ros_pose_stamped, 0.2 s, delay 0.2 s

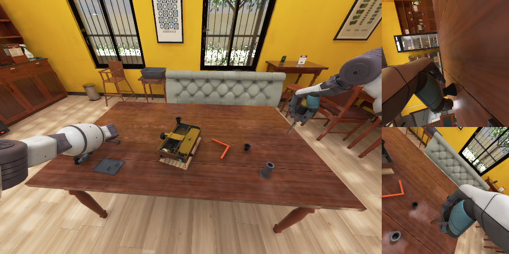R 707 -495 344, -6 -11 -99, 99 8 -7, 22, tips 22 31 152, 34 74 153, 9 73 154. L 718 690 35, -72 49 -49, -56 -83 0, 33, tips 21 -21 153, 21 -95 155, 9 -54 93. Base. Head 0 38. Camera 216 0 663, 79 0 -62, 0 -100 0
right_pose: {position: {x: 0.7070, y: -0.4947, z: 0.3444}, orientation: {x: 0.675, y: 0.735, z: -0.059, w: 0.016}}
right_gripper: {position: 0.0223}
right_thumb: {thumb_x: 0.0219, thumb_y: 0.0312, thumb_z: 0.1523}
right_index: {index_x: 0.0343, index_y: 0.0745, index_z: 0.1535}
right_middle: {middle_x: 0.0088, middle_y: 0.0734, middle_z: 0.1537}
left_pose: {position: {x: 0.7180, y: 0.6895, z: 0.0346}, orientation: {x: -0.826, y: 0.254, z: 0.481, w: 0.148}}
left_gripper: {position: 0.0334}
left_thumb: {thumb_x: 0.0210, thumb_y: -0.0209, thumb_z: 0.1533}
left_index: {index_x: 0.0214, index_y: -0.0949, index_z: 0.1546}
left_middle: {middle_x: 0.0088, middle_y: -0.0544, middle_z: 0.0929}
base: {forward: 0.0000, left: 0.0000, turn_left: 0.000}
head: {pan: 0.000, tilt: 0.664}

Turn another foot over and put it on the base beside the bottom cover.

right_pose: {position: {x: 0.7072, y: -0.4947, z: 0.3453}, orientation: {x: 0.675, y: 0.735, z: -0.059, w: 0.016}}
right_gripper: {position: 0.0075}
right_thumb: {thumb_x: 0.0241, thumb_y: 0.0512, thumb_z: 0.1464}
right_index: {index_x: 0.0310, index_y: 0.0615, index_z: 0.1485}
right_middle: {middle_x: 0.0081, middle_y: 0.0685, middle_z: 0.1516}
left_pose: {position: {x: 0.7106, y: 0.6956, z: 0.0295}, orientation: {x: -0.827, y: 0.254, z: 0.480, w: 0.148}}
left_thumb: {thumb_x: 0.0209, thumb_y: -0.0208, thumb_z: 0.1532}
left_index: {index_x: 0.0214, index_y: -0.0950, index_z: 0.1546}
left_middle: {middle_x: 0.0088, middle_y: -0.0545, middle_z: 0.0930}
base: {forward: 0.0000, left: 0.0002, turn_left: 0.000}
head: {pan: -0.002, tilt: 0.666}
